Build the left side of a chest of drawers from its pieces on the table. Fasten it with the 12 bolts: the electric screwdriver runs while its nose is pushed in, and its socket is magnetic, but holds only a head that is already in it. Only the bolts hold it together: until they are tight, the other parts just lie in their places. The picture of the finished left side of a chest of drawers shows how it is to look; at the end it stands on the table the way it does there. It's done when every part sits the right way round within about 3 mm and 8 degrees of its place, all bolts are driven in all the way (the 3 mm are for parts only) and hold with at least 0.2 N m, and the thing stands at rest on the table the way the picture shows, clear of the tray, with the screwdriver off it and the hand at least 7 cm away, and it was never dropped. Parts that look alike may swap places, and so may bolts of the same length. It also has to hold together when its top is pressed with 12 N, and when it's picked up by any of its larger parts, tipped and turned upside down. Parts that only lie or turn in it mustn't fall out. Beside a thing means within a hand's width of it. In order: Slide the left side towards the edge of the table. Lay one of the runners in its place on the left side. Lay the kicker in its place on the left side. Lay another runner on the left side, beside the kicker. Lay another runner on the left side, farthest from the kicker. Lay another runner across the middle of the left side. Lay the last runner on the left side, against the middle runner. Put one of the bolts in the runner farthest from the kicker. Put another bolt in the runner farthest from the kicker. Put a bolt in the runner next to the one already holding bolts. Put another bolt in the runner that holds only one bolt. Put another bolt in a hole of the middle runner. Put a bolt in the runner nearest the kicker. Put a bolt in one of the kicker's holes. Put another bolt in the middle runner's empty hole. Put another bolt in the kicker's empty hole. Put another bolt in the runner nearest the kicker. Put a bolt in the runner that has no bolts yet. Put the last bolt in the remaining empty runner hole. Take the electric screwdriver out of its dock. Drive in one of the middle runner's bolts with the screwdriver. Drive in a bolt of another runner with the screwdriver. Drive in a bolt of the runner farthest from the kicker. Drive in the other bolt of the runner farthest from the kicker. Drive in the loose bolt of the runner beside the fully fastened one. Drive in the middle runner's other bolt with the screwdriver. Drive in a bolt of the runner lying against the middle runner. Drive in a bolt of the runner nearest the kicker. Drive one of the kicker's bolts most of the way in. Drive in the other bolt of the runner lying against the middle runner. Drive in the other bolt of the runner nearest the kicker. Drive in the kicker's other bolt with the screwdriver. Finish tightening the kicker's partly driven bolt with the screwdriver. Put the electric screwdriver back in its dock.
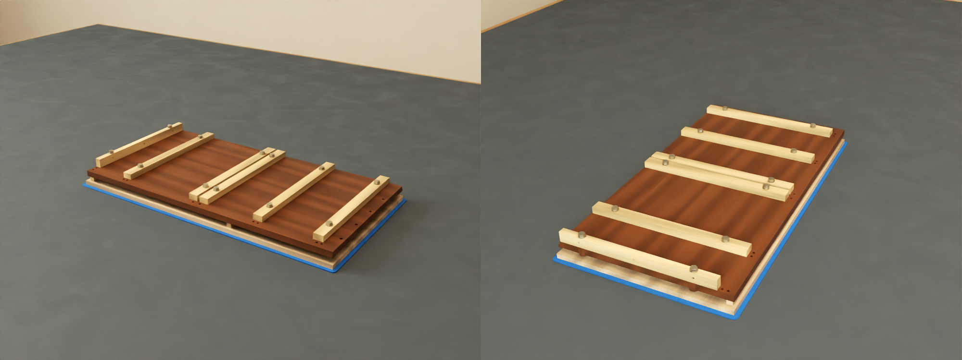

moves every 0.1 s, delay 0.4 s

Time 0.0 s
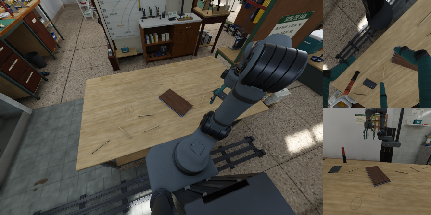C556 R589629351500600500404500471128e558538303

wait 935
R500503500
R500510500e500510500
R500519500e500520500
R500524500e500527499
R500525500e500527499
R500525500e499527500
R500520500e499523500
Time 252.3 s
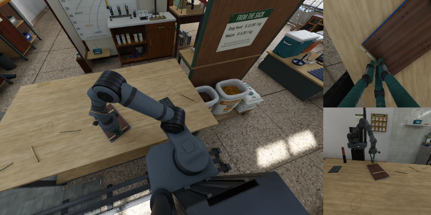C556 R419689323500600500431500573012e454567318

R500505500
R500504500
hold
hold
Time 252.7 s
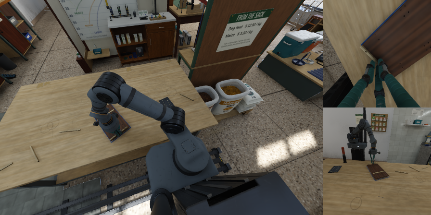C556 R419691323500600500431500573012e453569318

hold
hold
hold
hold
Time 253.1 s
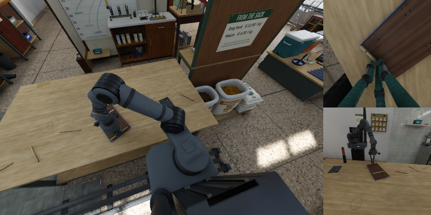C556 R419692323500600500431500573012e452570318

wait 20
R500500500500501500500
hold
R501499500
hold
R500500500
hold
hold
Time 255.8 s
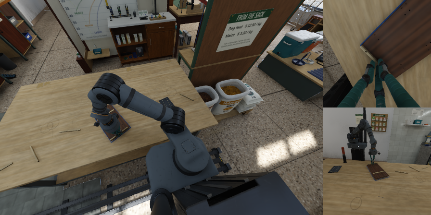C556 R419692323500600500432500573012e452569318

hold
hold
hold
hold
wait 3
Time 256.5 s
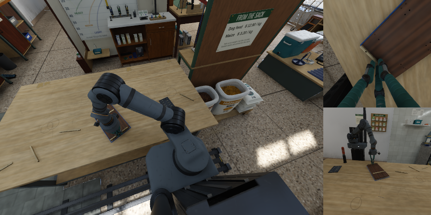C556 R419692323500600500432500573012e452569318

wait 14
Re503503501
R500502500
R501504500
R500505500
R500500500
hold
hold
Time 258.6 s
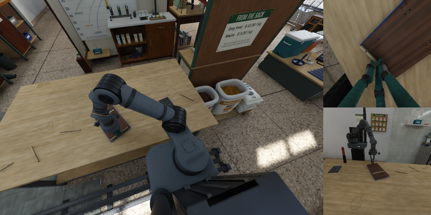C556 R419693323500600500432500573012e453571318

hold
hold
hold
hold
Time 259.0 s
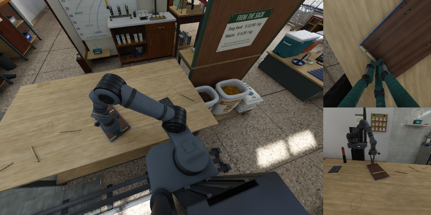C556 R419692323500600500432500573012e453570318

hold
hold
R500500500500500500514
R500500500500500500509
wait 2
R500499500
R500495500
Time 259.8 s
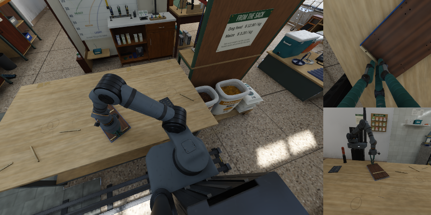C556 R419693323500600500432500573021e453570318

R500492500
R501489501
R503487502500500500535
R508484505
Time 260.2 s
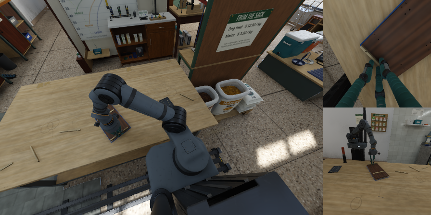C556 R419691323500600500432500573021e453570318

R513482508
R516481509
R515483509500500499500
R511488507
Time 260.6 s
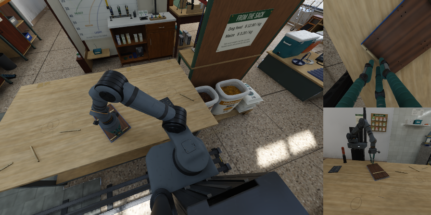C556 R422685324499600500432500573021e457566318

R508493505
R504497503
hold
hold
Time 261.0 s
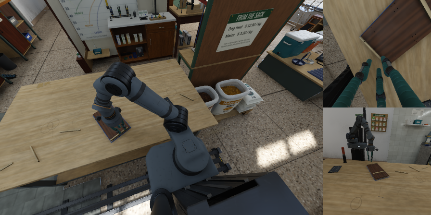C556 R427679328500600500432500573045e464560320

hold
hold
hold
hold
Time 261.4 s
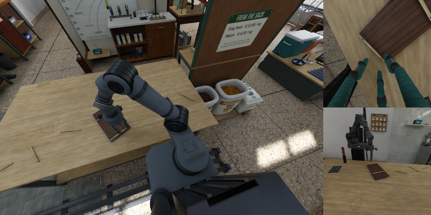C556 R428678328500600500432500573056e465559321

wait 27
R498501499500500500478
R494503499
R489506498
R483509496
R481513495
R481517496
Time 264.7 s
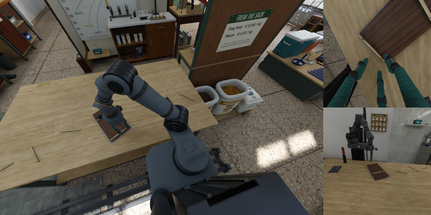C556 R427678328500600500432500573054e464560320

R485518497501500501500
R491515498
R496511499
hold
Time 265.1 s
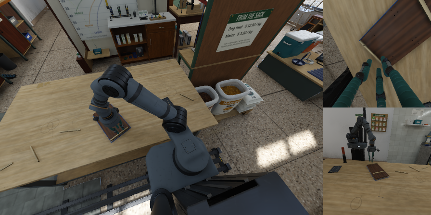C556 R420683326501600500432501573034e457566320

R500501500
hold
hold
hold
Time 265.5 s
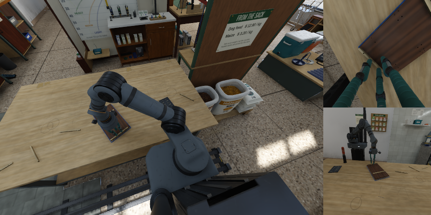C556 R417689326500600500432500573034e453569319

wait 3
R500501500
R500502500
R500504500
R500504500
R500504500
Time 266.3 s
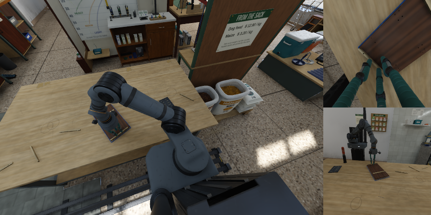C556 R417689326500600500432500573034e453569319

R500500500
hold
hold
hold
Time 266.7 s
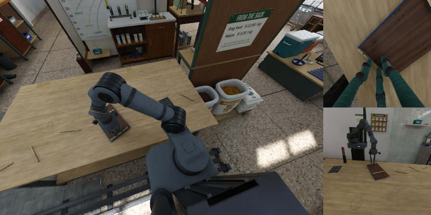C556 R417690326500600500432499573034e453570319

hold
hold
hold
hold
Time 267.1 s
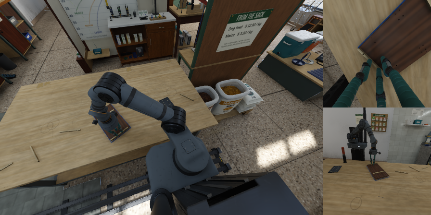C556 R417690326500600500432500573034e453570319

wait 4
R500501501
hold
R500502501
hold
hold
hold
R499502501
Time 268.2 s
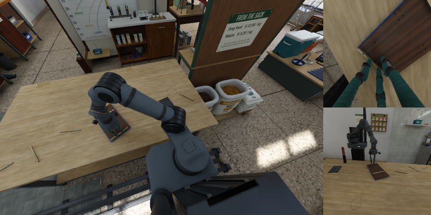C556 R417690326500600500432500573034e453570319

R499502501500499500500
hold
hold
R499501501
hold
hold
R500502500
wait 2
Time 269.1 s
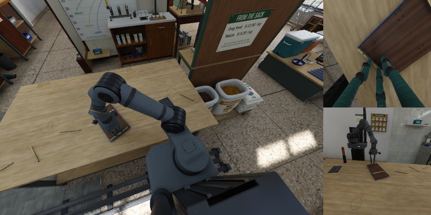C556 R416690326500600500431500573034e453570320

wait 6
Re494497498
hold
hold
hold
R500499500
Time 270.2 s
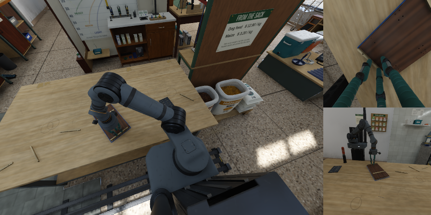C556 R416690326500600500431500573034e451569319

R501494501
R505488502500500500522
R513483503
R518481504
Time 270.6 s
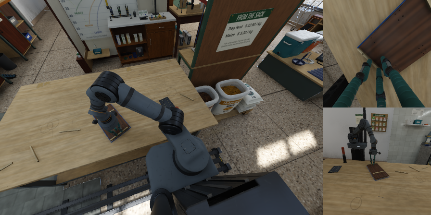C556 R417689326500600500431500573034e452568319

R520482504
R519485504
R516490503
R511495502
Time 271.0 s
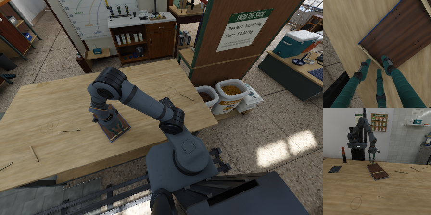C556 R422682328499600500431499573055e457563319

hold
R501500500
hold
hold
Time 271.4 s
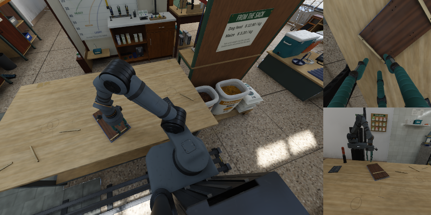C556 R428678329499600500431499573056e464558320

hold
hold
hold
hold
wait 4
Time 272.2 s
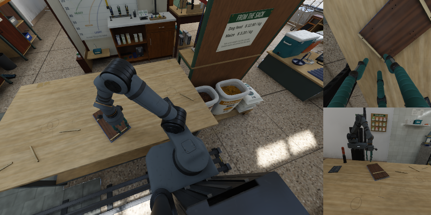C556 R428678329500600500431500573056e464558320

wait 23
R499501500500500500478
R494503499
R488505497
R483509496
R480513495
R481517496500501501500
R484517496
R490515498
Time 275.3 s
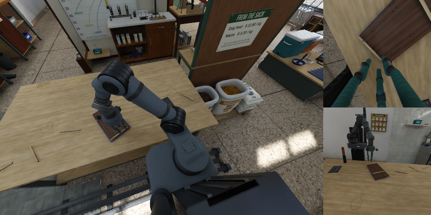C556 R423681327500600500431500573034e460560320

R495512499
R499507500500500500500
hold
hold
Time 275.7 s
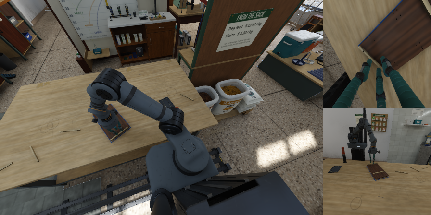C556 R417687326500600500432500573034e453567319

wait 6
R499501500
R499503500
R500504499
R500500500
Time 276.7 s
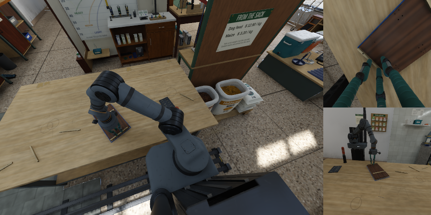C556 R417689326500600500432500573034e452568319

hold
hold
hold
hold
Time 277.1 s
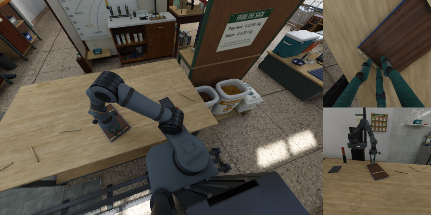C556 R417690326500600500432500573034e451568319

hold
hold
hold
hold
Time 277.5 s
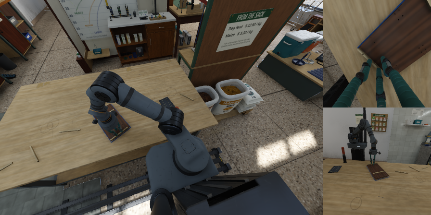C556 R417689326500600500432500573034e451568319

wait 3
R500501499
hold
R500502499
hold
R499502500
hold
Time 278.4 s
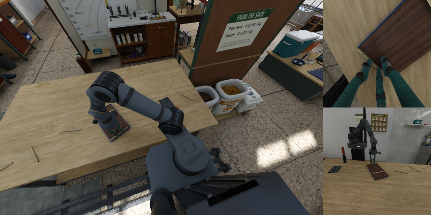C556 R417690326500600500432500573034e451568319

hold
R499501500500499500500
hold
hold
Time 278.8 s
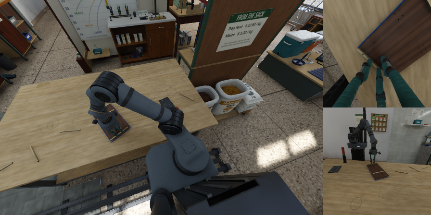C556 R416690326500600500432500573034e451569319

hold
hold
hold
hold
R500502500
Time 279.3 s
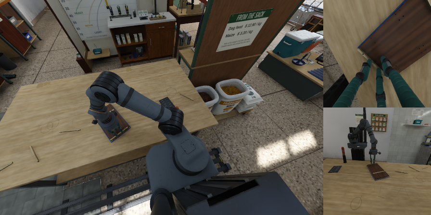C556 R416690326500600500431500573034e451569319

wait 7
Re495497499
hold
R499501500
hold
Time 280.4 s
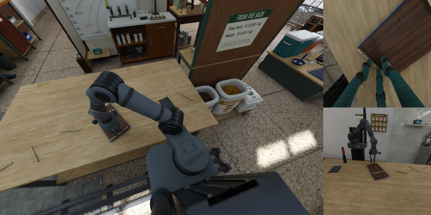C556 R416690326500600500431500573034e451569319

R500499501
R501494501
R505488501500500500522
R511483502
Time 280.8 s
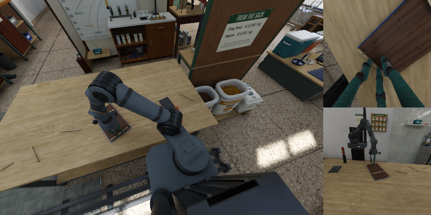C556 R416690326500600500431500573034e450568319

R517481504
R520482505
R519486504500500500500
R515490503
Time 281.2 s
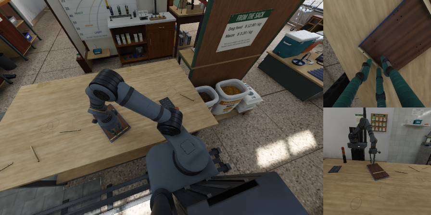C556 R420684327500600500431500573047e453565319

R511494502
hold
hold
hold
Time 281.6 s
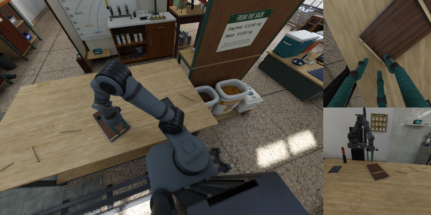C556 R426679328499600500431499573056e461558320

hold
hold
hold
hold
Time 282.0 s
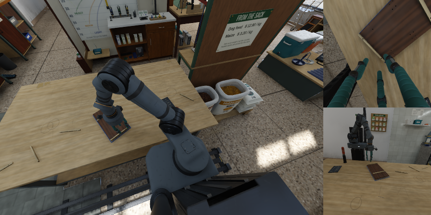C556 R428679328500600500431500573056e462557320

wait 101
R499501500501500501500
R495505498503500503500
R490510495505500505500
R485515492507500506500
R483519491507500506500
R484522491506500505500
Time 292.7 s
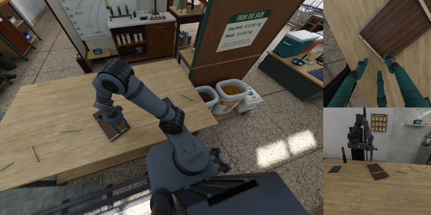C556 R427679328499600501431498573056e462558319

R488523493504500504500
R494519497
R498513500
hold
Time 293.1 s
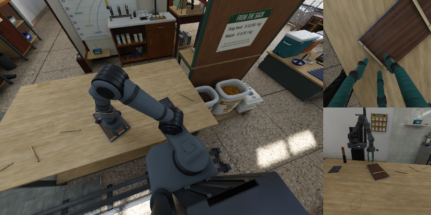C556 R421687325490599511432485572056e455562313

hold
R500500500
hold
hold
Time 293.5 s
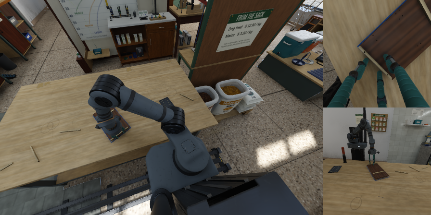C556 R419693324488599513432483571056e453568313

hold
hold
hold
hold
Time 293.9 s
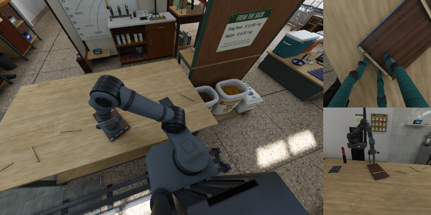C556 R419693324488598513432483571056e453568313

hold
R499500501e504502501
R498500501
hold
R498500501
hold
R499500501
R499499501
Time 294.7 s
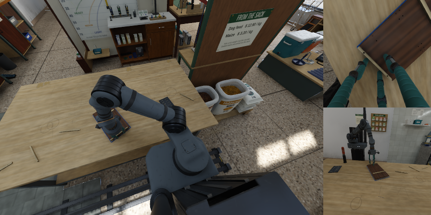C556 R418693324488598513432483571056e454568313

hold
R499500501
hold
R500500500
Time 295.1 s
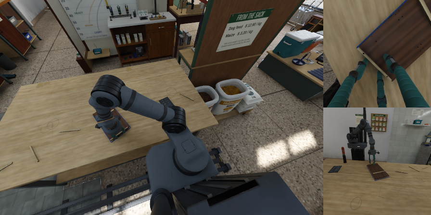C556 R418693325488598513432483571056e454568313

hold
hold
hold
hold
